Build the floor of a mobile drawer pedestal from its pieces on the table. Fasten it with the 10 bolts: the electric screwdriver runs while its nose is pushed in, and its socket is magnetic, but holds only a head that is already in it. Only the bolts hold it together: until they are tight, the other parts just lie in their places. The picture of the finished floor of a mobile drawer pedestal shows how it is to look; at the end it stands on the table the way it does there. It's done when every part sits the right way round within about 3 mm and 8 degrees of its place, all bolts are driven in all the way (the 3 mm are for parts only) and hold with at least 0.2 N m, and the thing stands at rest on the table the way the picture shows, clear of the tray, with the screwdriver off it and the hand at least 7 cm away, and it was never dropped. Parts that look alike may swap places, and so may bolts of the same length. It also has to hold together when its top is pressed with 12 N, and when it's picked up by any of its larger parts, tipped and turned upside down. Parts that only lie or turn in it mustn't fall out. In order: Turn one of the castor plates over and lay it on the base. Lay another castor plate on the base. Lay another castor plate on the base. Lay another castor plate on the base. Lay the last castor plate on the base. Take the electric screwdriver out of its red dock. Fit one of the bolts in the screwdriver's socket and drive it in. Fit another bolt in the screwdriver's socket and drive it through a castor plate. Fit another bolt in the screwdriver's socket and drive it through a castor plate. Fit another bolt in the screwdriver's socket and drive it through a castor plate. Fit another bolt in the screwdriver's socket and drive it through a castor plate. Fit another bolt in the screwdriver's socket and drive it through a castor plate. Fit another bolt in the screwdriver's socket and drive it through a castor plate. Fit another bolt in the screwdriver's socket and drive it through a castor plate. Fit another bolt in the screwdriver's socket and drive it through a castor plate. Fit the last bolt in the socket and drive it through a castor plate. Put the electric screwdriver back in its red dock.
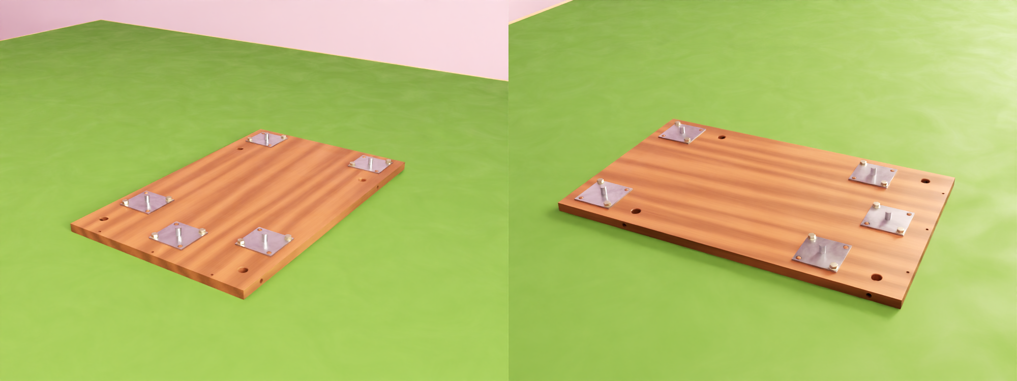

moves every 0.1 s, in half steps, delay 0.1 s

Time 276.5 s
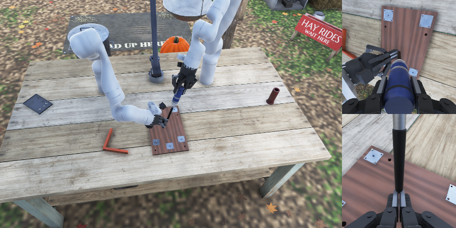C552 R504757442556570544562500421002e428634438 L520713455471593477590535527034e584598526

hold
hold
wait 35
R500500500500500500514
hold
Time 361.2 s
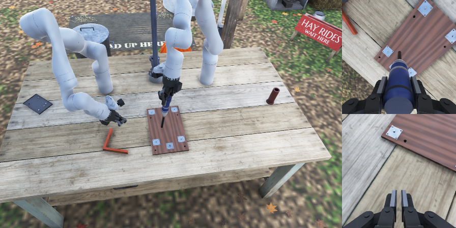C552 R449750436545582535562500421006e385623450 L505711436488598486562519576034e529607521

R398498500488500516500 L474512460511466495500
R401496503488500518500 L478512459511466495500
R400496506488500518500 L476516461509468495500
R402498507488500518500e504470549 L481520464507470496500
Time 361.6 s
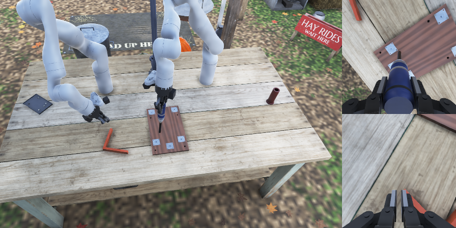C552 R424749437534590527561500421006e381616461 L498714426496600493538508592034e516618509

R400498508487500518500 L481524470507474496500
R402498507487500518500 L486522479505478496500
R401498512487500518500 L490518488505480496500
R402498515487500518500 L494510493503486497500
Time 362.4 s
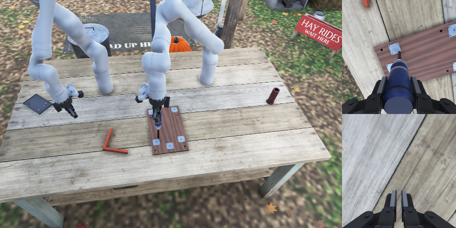C552 R381749443510599508561500421006e380606482 L495720420501600499515501599034e507630498

R404506528487500518500
R403508532487502518500
R406508533488502518500
R407512537488500516500
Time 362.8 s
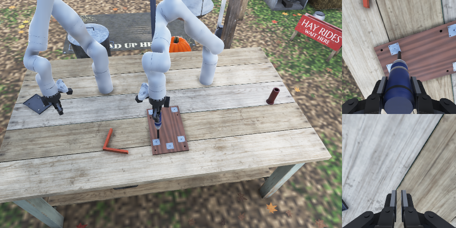C552 R363750448499600499561500421006e379604490 L494720420501600499516501599034e507630498

R408516541488500516500
R407516545490502515500
R408512543489500513500e458508535
R410514542491500513500e446512543
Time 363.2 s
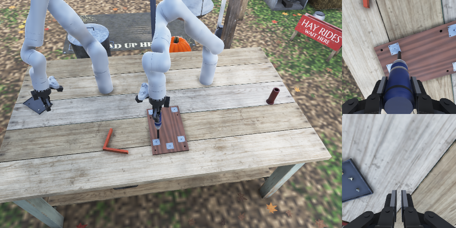C552 R340753458486599490560500420006e374604495 L494720420501600499516501599034e507630498

R415516539491500513500
R424520534493500510500
R434524529494502508500
R454528520494502508500
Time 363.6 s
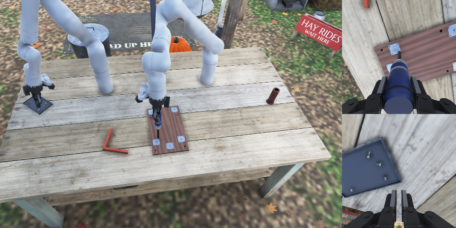C552 R323757466479597484561500420006e363607503 L494720420501600499516501599034e507630498

R470532513496500507500
R489530505497500505500
R496524501
R502514499499500502500
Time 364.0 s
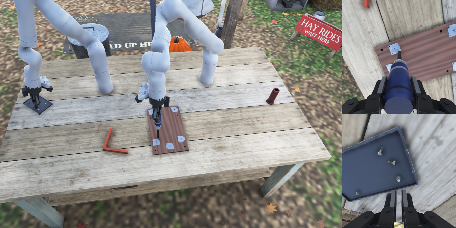C552 R317763469475595481560500420006e356612499 L494720420501600499516501599034e507630498

hold
R500500500
hold
hold
hold
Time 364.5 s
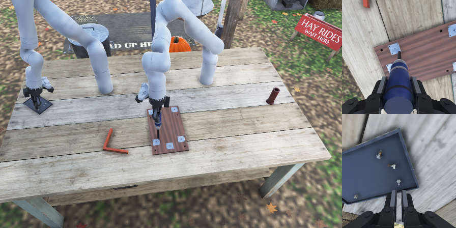C552 R318765469475595481560500420006e355613496 L494720420501600499516501599034e507630498

hold
hold
hold
hold
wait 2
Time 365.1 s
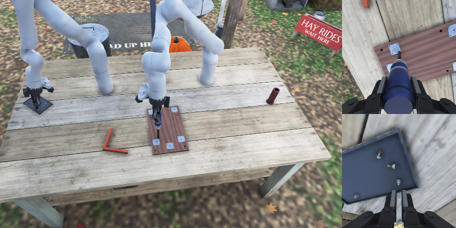C552 R318765469475595481560500420006e355613496 L494720420501600499516501599034e507630498

hold
hold
hold
hold
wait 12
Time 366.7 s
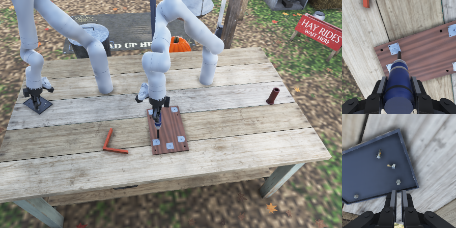C552 R318765469475595481560500420006e355613496 L494720420501600499516501599034e507630498

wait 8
R500502500 L501500502
R500506500 L502502501
R500510500 L502504501
R500510500 L501504502
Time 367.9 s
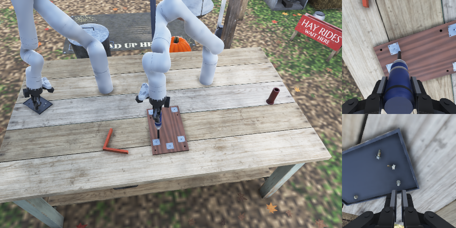C552 R318765469475595481560500420006e355613495 L495721420501600499516501599034e507630498

R500510500 L501504502
R498508501 L500504500
R498508501 L500504500
R498506501 Le492506500
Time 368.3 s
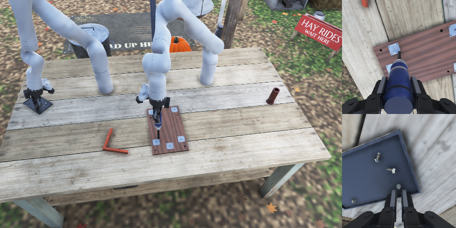C552 R317767469475595481560500420006e353615493 L495722421501600499516501599034e507630498

R500506500 L500500500
R500504500
hold
R502504499
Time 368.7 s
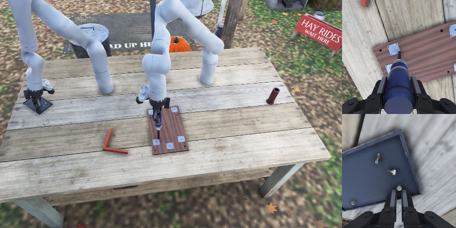C552 R317768469474595481560500420006e353615492 L495723421501600499516501599034e505631498

L502500499
R502506499
L500502500
L500502500
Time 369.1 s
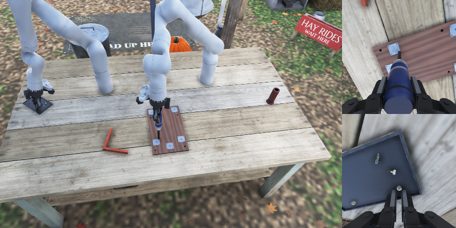C552 R317768469474595481560500420006e353615491 L495723421501600499516501599034e505631498

L500504500
L500502500
L498500501
hold
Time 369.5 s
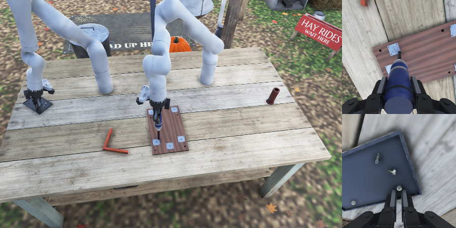C552 R317768469474595481560500420006e353615491 L495724420501600499516501599034e505631498

hold
hold
hold
hold
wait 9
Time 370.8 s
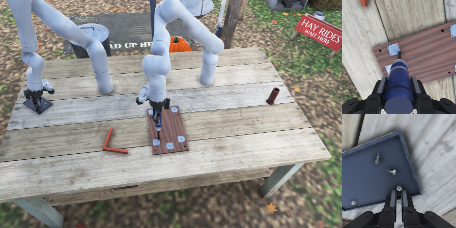C552 R317768469474595481560500420006e353615491 L495724421501600499516501599034e505631498

hold
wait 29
R502506499500500500495
hold
hold
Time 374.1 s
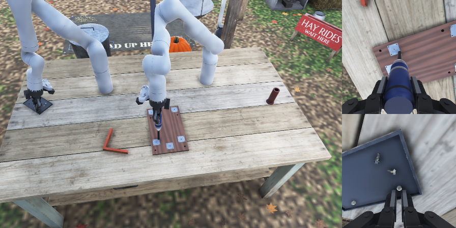C552 R317768469474595481560500420006e353615491 L495724421501600499516501599034e505631498

R502500501
R502494501
R501484502
R501474496
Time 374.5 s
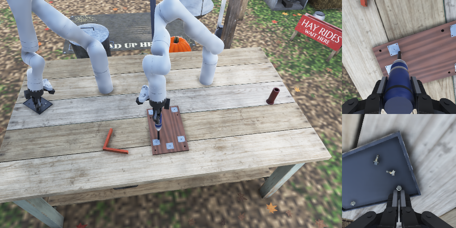C552 R318768469474595481560500420002e353615491 L495724421501600499516501599034e505631498

R508460491499500498500
R528454482501500496500
R553456466500502494500 L500498500
R574468454502502493500
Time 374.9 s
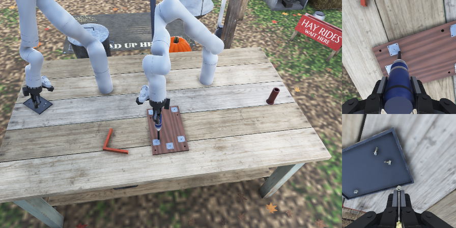C552 R320760467475595481560499420002e360610499 L495724420501600499516501599034e505631498

R583476447502502491500
R588482444501504489500
R589484441502504487500
R591486441502504485500
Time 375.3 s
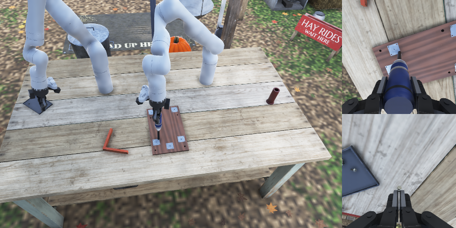C552 R335755457480596482558497419002e371605496 L495724421502600499516501599034e505631498

R591484441502504485500
R593486440503506482500
R594488442503506482500
R593492448505506480500
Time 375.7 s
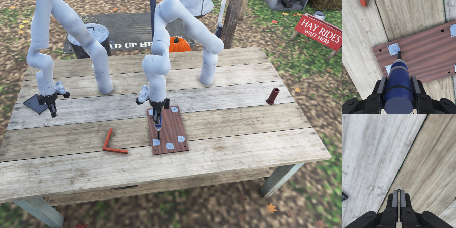C552 R357751443490598485554492416002e377604493 L495724420501600499516501599034e505631498

R593492455505506480500
R595492460504508478500 L500500500
R597494468504508478500 L500504500
R598494472506508477500 L500508500
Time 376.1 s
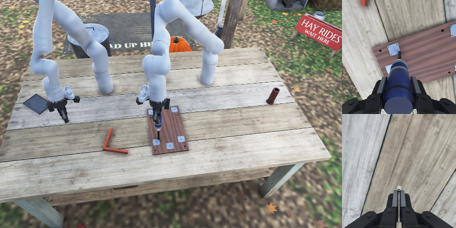C552 R377749433504599489548488413002e378605488 L495724420501600499516501599034e505631498

R602496477506508477500 L500510500
R603500483508508477500 L500512500
R604502487508508477500
R605502491508508477500
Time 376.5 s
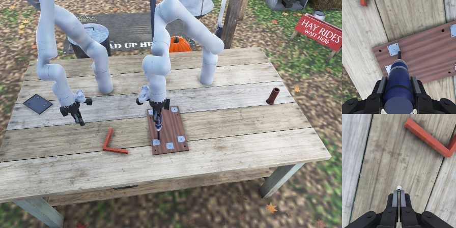C552 R399748428519598493540486410002e378607482 L495724420501600499516501599034e505631498

R608502498508508477500 L501510502
R605504505508508477500
R603508510509508479500
R602512515509508479500 L500510500
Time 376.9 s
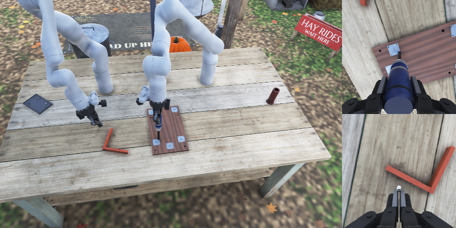C552 R422748428534594497532486406002e377610474 L495724420501600499516501599034e505631498

R603512518509508479500
R601512519509508479500
R598516522511506480500
R596518524509506481500 L500510500
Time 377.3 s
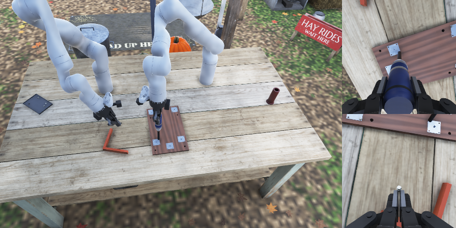C552 R442750431546589501526488404002e375616464 L495725420501600499516501599034e505631498

R599516526509506481500
R599516528508506483500
R598518528508506485500 L500510500
R596518529508504485500
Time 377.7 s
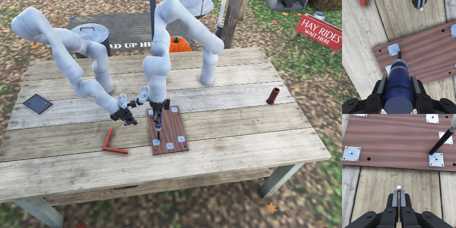C552 R466754437559581506520493402002e376626450 L495725420501600499516501599034e505631498

R593518527506504486500 L500512500
R586520525505504488500
R577520522505504490500
R559522516504504493500
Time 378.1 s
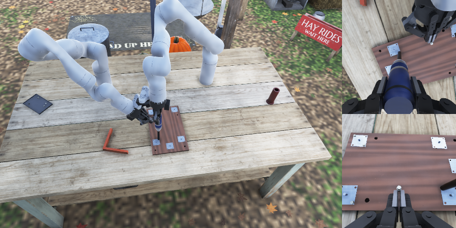C552 R486758443566575509516497401002e381639436 L495725420501600499516501599034e505631498

R541526511504502493500
R523526506502502493500
R509524502
R502518499
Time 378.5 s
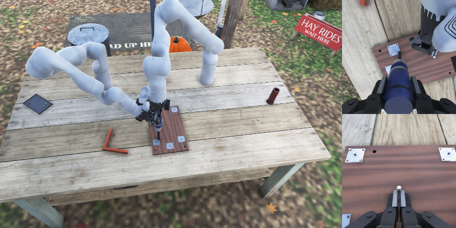C552 R495763445570571510515500401002e385652427 L495725420501600499516501599034e505631498

R498514499500500500500
R498510499
R499508498
R499506498
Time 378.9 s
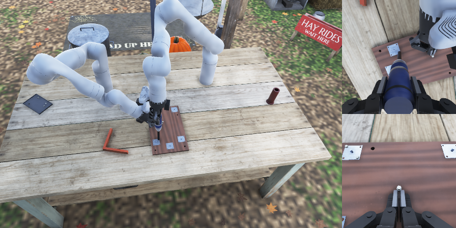C552 R496767445570570510514499401002e384656425 L495725420501600499516501599034e505631498

R499506498
R499508498 L500510500
hold
hold
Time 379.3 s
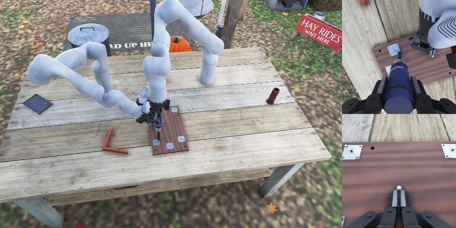C552 R496767445571570510515499401002e384656425 L495725420501600499516501599034e505631498

hold
hold
hold
hold
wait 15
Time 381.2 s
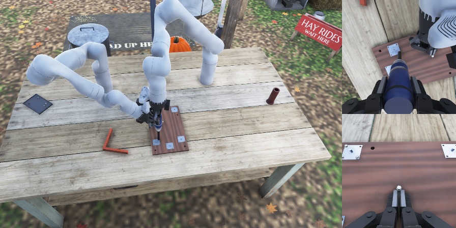C552 R496767445571570510515499401002e384656425 L495725420501600499516501599034e505631498

hold
hold
hold
hold
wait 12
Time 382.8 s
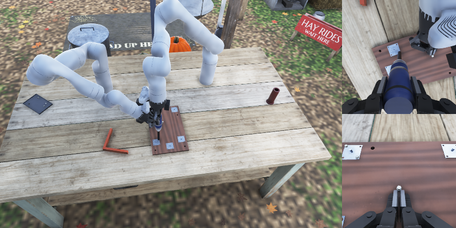C552 R496767445571570510515499401002e384656425 L495725420501600499516501599034e505632498

hold
L501506502
L501496502
L502480501500506500500
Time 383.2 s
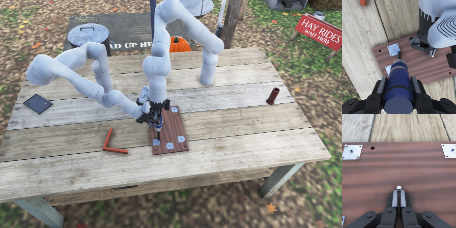C552 R496767445571570510515499401002e384656425 L495725420501600499516501599034e505631498

L508460506499518502500
L516432518500532506500
L524424539498542507500
R499504498 L532432560498550507500
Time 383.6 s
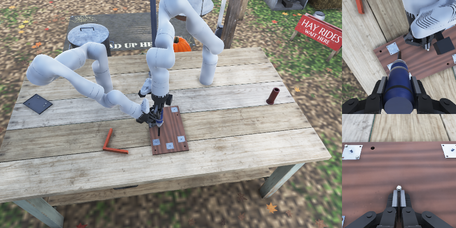C552 R496767445571570510515499401002e384656425 L497716423498600498532502595034e510626500

R499498498 L533436572495556510500e598414566
R499490498 L537444573494558508500e617418560
R499482498500500500500 L536456569492560509500e623430552
R499478498 L530466560492560509500e612448543
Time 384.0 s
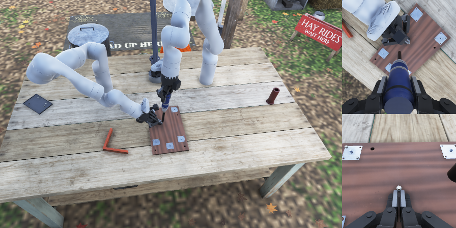C552 R496765445570570510514500401002e384655425 L505703438491600497568509573034e529609513

R499478498 L526482549491554507500
R500478500 L519496538491548507500
R500480500 L512510521493542506500
R500480500 L506510507495530504500
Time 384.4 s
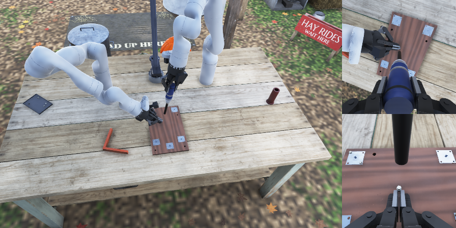C552 R496761445571570510514500401002e384650428 L510701447484599495590517540034e548600522

R500482500 L502506501498514501500
R500486500 L500500500498504501500
hold
hold
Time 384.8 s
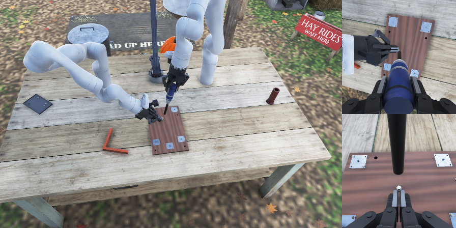C552 R496757445571570510514500401002e384646431 L510703448482598495593518531034e550600522

hold
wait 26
L499500498
L498506499
L496514499
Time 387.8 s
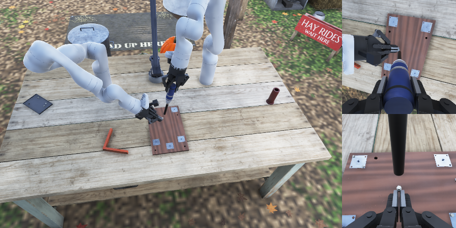C552 R496757445571570510514500401002e384646431 L510703447482598495593518531034e550600522

L494518500
L494516500
L494514500
L496512499
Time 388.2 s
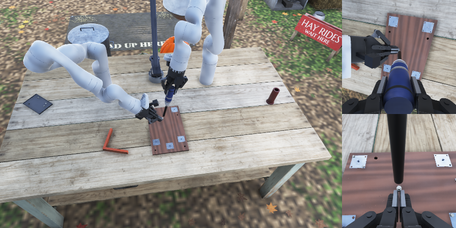C552 R496757445571570510514500401002e384646431 L509707447482598495593518531034e549601521

L498510499
R500498500 L498508499
L498506501
L500504500
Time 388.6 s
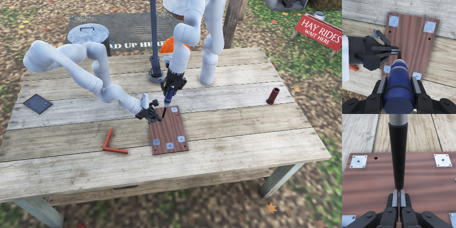C552 R496757445571570510514500401002e384646431 L508709447482598495593518531034e547601520

L500502500
hold
L500500500
L499500498
L500502500
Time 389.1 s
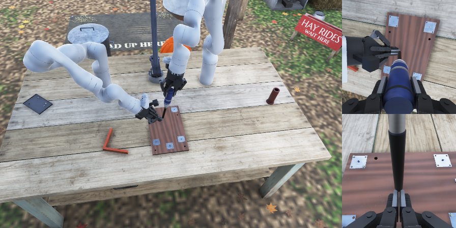C552 R496757445571570510514500401002e384645431 L508710447482598495593518531034e547601519

L500502500500496500500
L500502500502482501500
L500500500507466502500
L498500501509456502500
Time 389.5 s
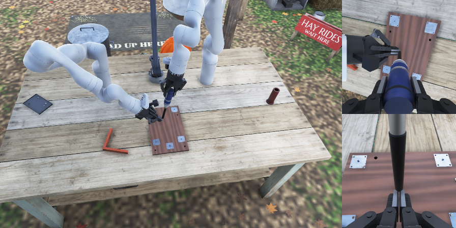C552 R496757445570570510514500401002e384645431 L508710447482598495591519536034e547601519

L498500501509450502500
L498500501509446502500
L500498500509446504500
L498498501509446504500
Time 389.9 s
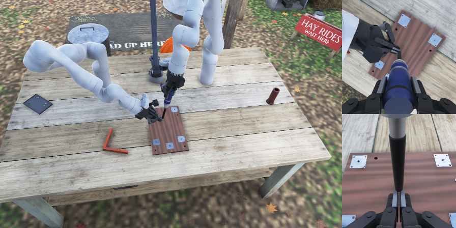C552 R496757445571570510515500401002e384645431 L508711447483598495572516568034e545601520

L498498501509446502500
L498498501511448501500
L499498498511448503500e480504504
L500498500509446504500
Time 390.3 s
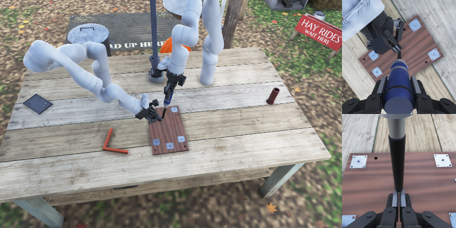C552 R496757445571570510515500401002e384645431 L508711447484599495539511591034e543602521

L498498501509446502500
L498498501509450502500
L500498500509458502500
L500500500505478503500
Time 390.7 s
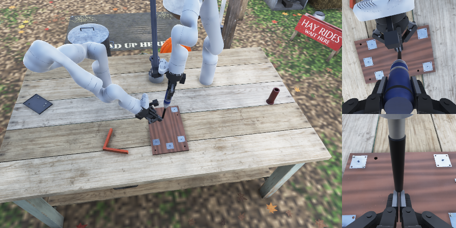C552 R496757445571570510514500401002e384645431 L508711447484599495500505600034e539603522

L500500500500506500500
L500500500496528501500
L500500500494538500500
L500500500494532500500
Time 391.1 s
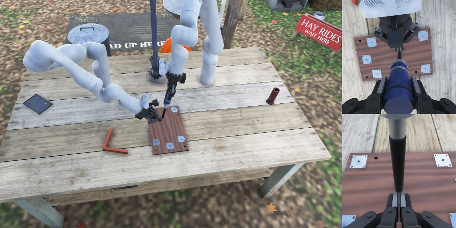C552 R496757445571570510514500401001e384645431 L507711447484599496500505600034e539603522

hold
L500500500500504500500
hold
hold
